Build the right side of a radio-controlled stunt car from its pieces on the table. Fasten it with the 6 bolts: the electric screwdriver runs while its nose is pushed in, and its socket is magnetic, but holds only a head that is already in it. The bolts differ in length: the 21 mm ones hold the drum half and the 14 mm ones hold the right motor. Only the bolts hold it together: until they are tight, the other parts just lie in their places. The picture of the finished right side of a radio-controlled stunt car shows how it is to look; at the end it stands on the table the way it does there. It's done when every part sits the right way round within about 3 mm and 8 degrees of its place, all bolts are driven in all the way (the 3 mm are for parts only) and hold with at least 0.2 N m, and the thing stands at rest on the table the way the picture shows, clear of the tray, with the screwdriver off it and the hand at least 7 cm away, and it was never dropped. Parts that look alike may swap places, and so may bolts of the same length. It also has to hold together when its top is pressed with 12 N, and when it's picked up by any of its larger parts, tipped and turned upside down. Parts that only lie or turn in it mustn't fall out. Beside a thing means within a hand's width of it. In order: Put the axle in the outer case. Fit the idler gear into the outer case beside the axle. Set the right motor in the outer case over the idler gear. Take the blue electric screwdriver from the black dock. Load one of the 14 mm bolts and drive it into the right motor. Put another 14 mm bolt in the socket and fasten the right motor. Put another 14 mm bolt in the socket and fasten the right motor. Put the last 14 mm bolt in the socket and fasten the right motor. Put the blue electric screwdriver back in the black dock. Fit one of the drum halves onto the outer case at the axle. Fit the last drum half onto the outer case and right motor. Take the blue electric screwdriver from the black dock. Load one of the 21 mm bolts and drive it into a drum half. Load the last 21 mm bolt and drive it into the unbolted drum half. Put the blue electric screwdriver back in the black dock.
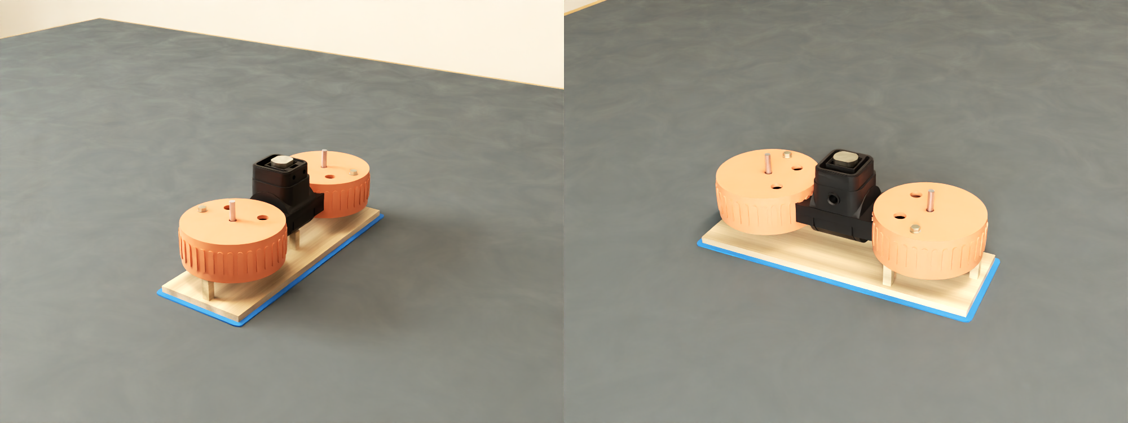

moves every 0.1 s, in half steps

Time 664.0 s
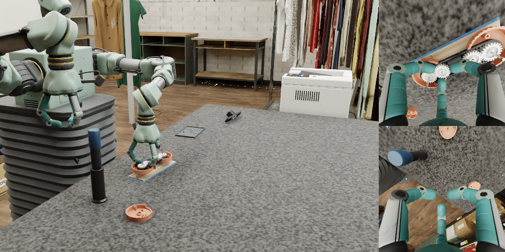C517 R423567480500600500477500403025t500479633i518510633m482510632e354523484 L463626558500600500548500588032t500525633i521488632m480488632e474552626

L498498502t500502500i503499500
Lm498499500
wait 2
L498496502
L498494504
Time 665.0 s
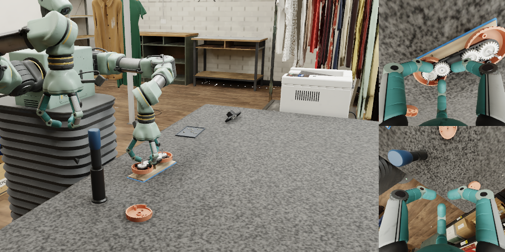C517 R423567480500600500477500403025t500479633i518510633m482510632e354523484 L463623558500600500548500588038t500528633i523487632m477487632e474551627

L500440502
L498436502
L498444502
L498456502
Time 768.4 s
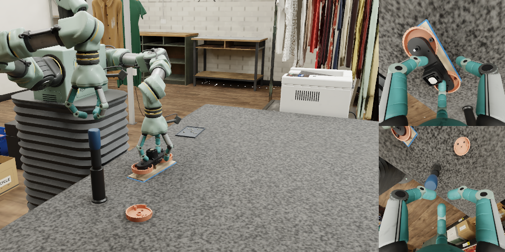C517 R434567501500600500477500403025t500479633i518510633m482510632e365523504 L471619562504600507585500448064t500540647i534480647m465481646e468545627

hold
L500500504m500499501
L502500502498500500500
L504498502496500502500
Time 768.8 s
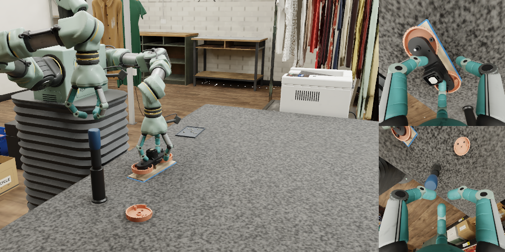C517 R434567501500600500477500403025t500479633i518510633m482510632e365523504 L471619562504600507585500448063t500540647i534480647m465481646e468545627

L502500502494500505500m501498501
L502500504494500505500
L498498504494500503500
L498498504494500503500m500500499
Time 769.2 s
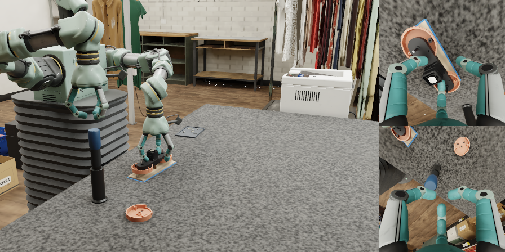C517 R434567501500600500477500403025t500479633i518510633m482510632e365523504 L472619562501600504585501448064t500540647i534480647m466479647e469545629

Lm500501499
L498500504496500502500
L498500502496500502500
L498502502496500502500
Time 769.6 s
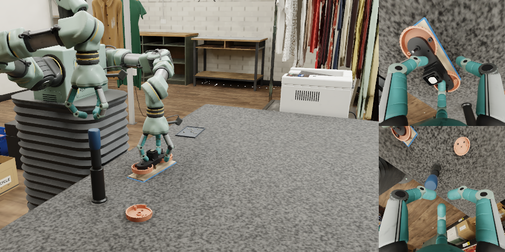C517 R434567501500600500477500403025t500479633i518510633m482510632e365523504 L471620562500600502585501448063t500540647i534480647m466480646e471546630

L498500502494500503500
L498500504
L500500504494500503500
L500502504
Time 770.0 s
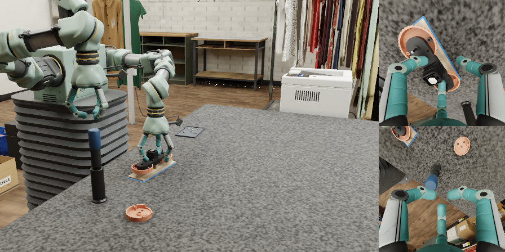C517 R434567501500600500477500403025t500479633i518510633m482510632e365523504 L471620562499600499585501447063t500540647i534480647m466480646e472546631

L500504502498500500500
L498504502502500498500
Li501500500
hold
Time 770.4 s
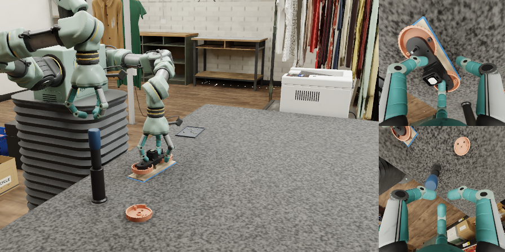C517 R433567501500600500477500403025t500479633i518510633m482510632e365523504 L471620562499600500585500448063t500540647i534480646m466480646e471546631

hold
hold
Li501500501m499500501
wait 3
Lm498499501
hold
Le487482489
Re504502502 Li501499501m498499500
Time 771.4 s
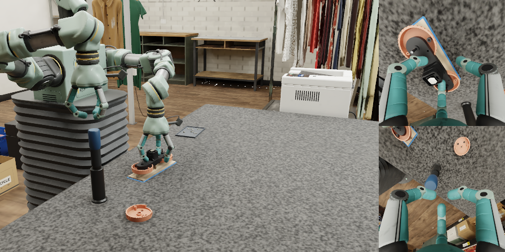C517 R434567501500600500477500403025t500479633i518510633m482510632e365523504 L471620562499600500585501448063t500540647i534480646m466480647e471546631

hold
Lm498499500
hold
hold
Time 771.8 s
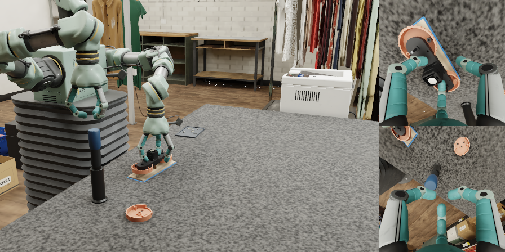C517 R434567501500600500477500403025t500479633i518510633m482510632e365523504 L471620562500600500585500448064t500540647i534480647m465480646e470543630

hold
hold
Li502500501
hold
hold
hold
Lm499500501
hold
hold
hold
Li502499500
Lm499500500
hold
hold
hold
hold
Li502500501
hold
Lm499501500
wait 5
Lt500501500i504498501m498499501
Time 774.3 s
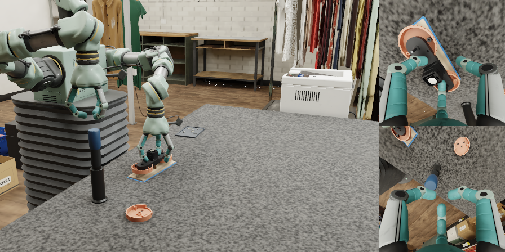C517 R434567501500600500477500403025t500479633i518510633m482510632e365523504 L471620562499600500585501448064t500540647i535480646m465480646e470543630

Lt500509500i512494501m491495501
Li514493500m489494500
Li514492500m488493500
Li511494500m490495500
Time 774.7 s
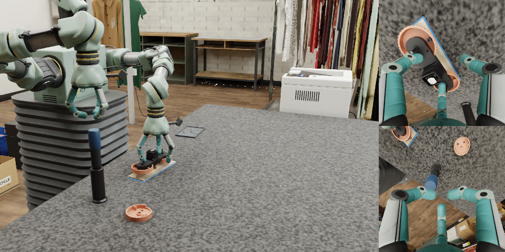C517 R434567501500600500477500403025t500479633i518510633m482510632e365523504 L472620561500600500585500448084t500549647i545475646m456475647e470543630

L498502504m493496500
Li504497500m496498500
L498500504
L498498504i500499500m500499500
L498490504i499500500m501500500
L500480504i498501500m502501500
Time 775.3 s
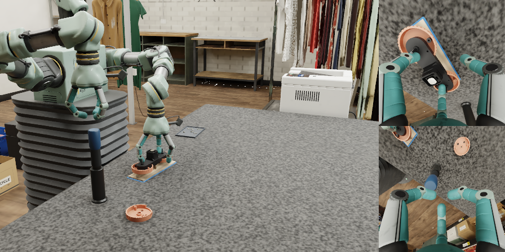C517 R434567501500600500477500403025t500479633i518510633m482510632e365523504 L472620562499600500585500448090t500549647i549472647m452473647e470543630

L500464502i496502500m504502500
L500448502i495503500m504502500
L498438502
L496434502m502501500
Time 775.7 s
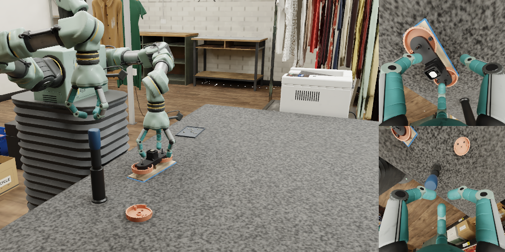C517 R434567501500600500477500403025t500479633i518510633m482510632e365523504 L472614562500600500585500447084t500549647i544475646m456475647e470538631

L496442502
L498456502
L498472504
L500484504
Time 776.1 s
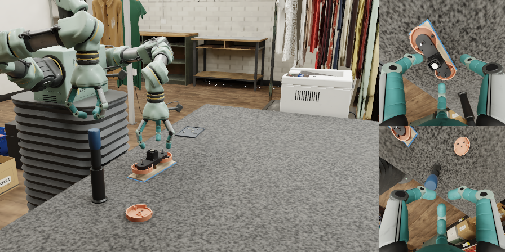C517 R434567501500600500477500403025t500479633i518510633m482510632e365523504 L472607561500600500585500448083t500549647i543475647m457475647e469534631

hold
hold
L498496502
hold
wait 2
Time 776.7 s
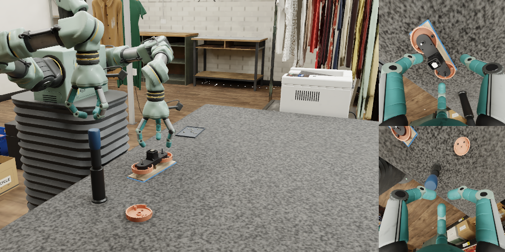C517 R434567501500600500477500403025t500479633i518510633m482510632e365523504 L472606561500600500585500448083t500549647i543475647m457475647e469533631

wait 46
Rt500497503i503502503m498502504
Rt500483511i515509511m485509512
Rt500464516i534520516m466520517
Rt500450511i542524511m458524511
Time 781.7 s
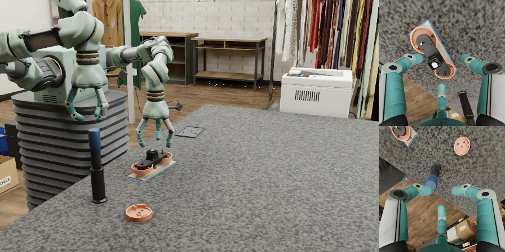C517 R434567501500600500477500403058t500463644i532519644m468518644e365523504 L472606561500600500585500448083t500549647i543475647m457475647e469533631

Rt500460504i536521503m464521503
Rt500473498i524514498m476514497
Rt500487498
hold
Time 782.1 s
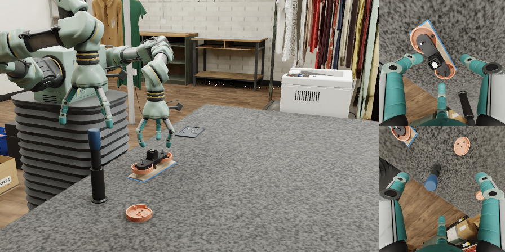C517 R434567501500600500477500403142t500420647i570541647m431540647e365523504 L472606561500600500585500448083t500549647i543475647m457475647e469533631

hold
hold
R497498506500502500500t500509500i493496500m507496500
R496502515500508500500t500513500i489494500m511494500
R495506525500514500500m510494500
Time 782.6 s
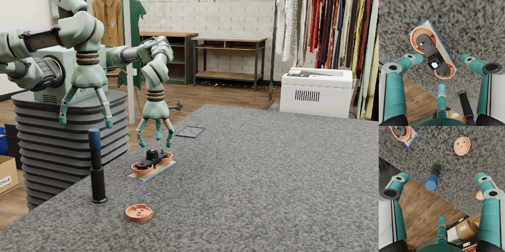C517 R433567501500600500476500403133t500426647i565537648m436537647e365523504 L472606561500600500585500448083t500549647i543475647m457475647e469533631

R494510537500522500500t500508499i492495499m509495499
R493512541500524500500t500506500i491495500m510494500
R493512541500524500500t500505500i491494500m510494500
R494508533500520500500t500506500i490494500m511494500
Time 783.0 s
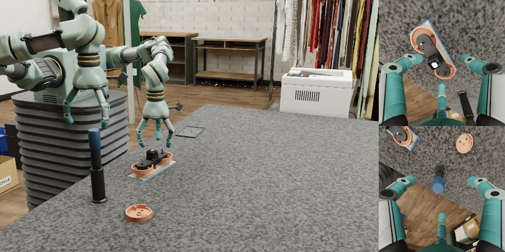C517 R433569506500600500465500406109t500435647i554531647m448530647e364525504 L472606561500600500585500448083t500549647i543475647m457475647e469533631

R495504523t500507500i491495500m510494500
Rt500508500i491495500m510494500
Rt500508500i490494500m510494500
Rt500508500i490494500m510494500
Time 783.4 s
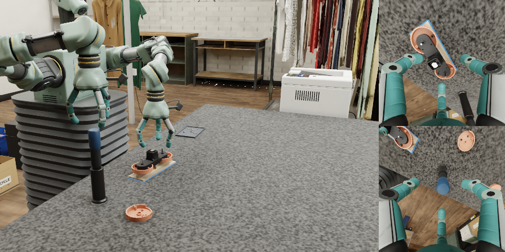C517 R432570509500600500460500408086t500444647i543525647m459523647e363526504 L472606561500600500585500448083t500549647i543475647m457475647e469533631

Rt500508500i491495500m504498500
Rt500508500i495497500m504498500
Rt500511500i496498500
Rt500501499i496498499m504498499
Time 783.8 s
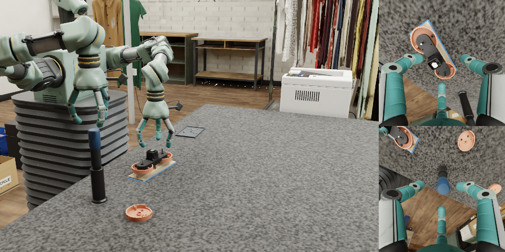C517 R432570509500600500460500408069t500454647i535520647m465520647e363526504 L472606561500600500585500448083t500549647i543475647m457475647e469533631

Rt500504499i491495498m508495498
Rt500505499i491494498m510494498
Ri493496498
Rt500502500i505503501m495503501
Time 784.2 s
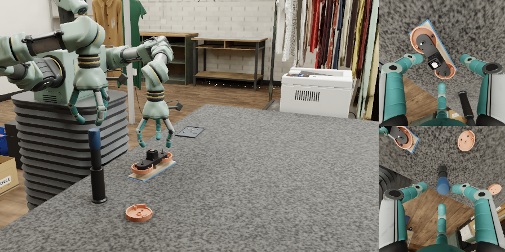C517 R432570509500600500460500408051t500460646i526515645m474515645e363526504 L472606561500600500585500448083t500549647i543475647m457475647e469533631

Rt500501501
hold
hold
hold
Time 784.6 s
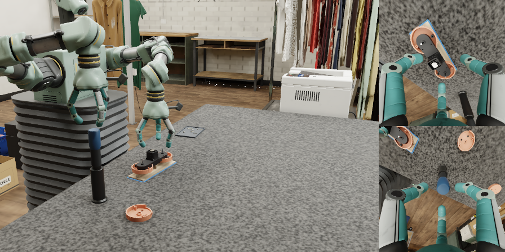C517 R432570509500600500460500408061t500461647i533519646m467519646e363526504 L472606561500600500585500448083t500549647i543475647m457475647e469533631

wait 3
R500500500
R498504500
R498518498
R498532498
R498552498
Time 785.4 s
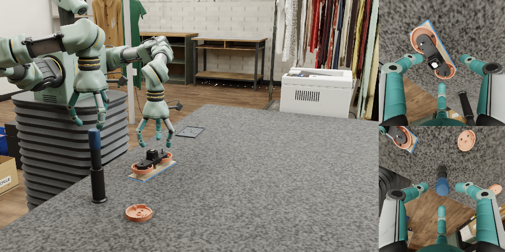C517 R432573508500600500460500408061t500461647i533519646m467519646e363527503 L472606561500600500585500448083t500549647i543475647m457475647e469533631

R498570498
R498586500
R498594502
R500592504
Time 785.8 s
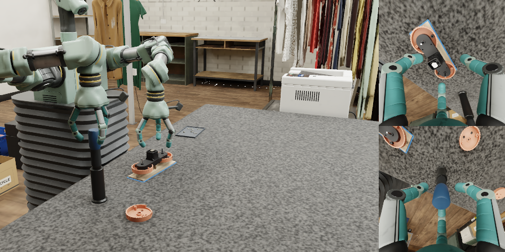C517 R432585508500600500460500408061t500461647i533519646m467519646e362533502 L472606561500600500585500448083t500549647i543475647m457475647e469533631

R500584504
R500566502
R498546502
R498526500
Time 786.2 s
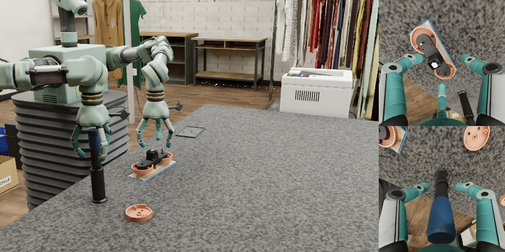C517 R432597508499600500460500408061t500461647i533519646m467519646e362538501 L472606561500600500585500448083t500549647i543475647m457475647e469533631

hold
hold
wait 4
R498498504
R498502504
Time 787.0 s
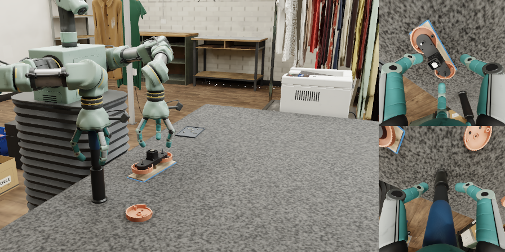C517 R432599507500600500460500408061t500461647i533519646m467519646e362539501 L472606561500600500585500448083t500549647i543475647m457475647e469533631

R498506504
hold
R498504502
R498502502
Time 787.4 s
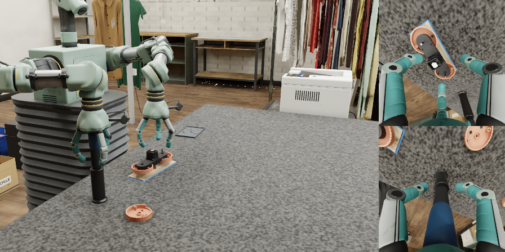C517 R432600508500600500460500408061t500461647i533519646m467519646e362540501 L472606561500600500585500448083t500549647i543475647m457475647e469533631

R496502502
R496502502
R498502502
R498502502
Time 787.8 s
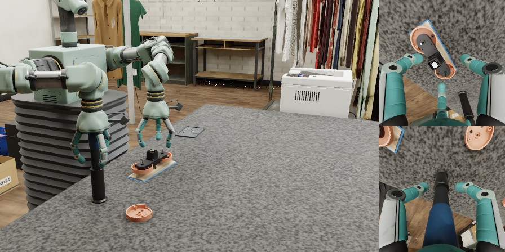C517 R432600507500600500460500408061t500461647i533519646m467519646e362540501 L472606561500600500585500448083t500549647i543475647m457475647e469533631

R500502502
R498504504
hold
R498496502
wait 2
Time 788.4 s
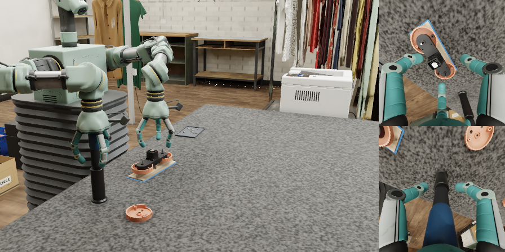C517 R432600507500600500460500408061t500461647i533519646m467519646e362540500 L472606561500600500585500448083t500549647i543475647m457475647e469533631

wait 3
R498498504
R498504504
R498508504
R498512502
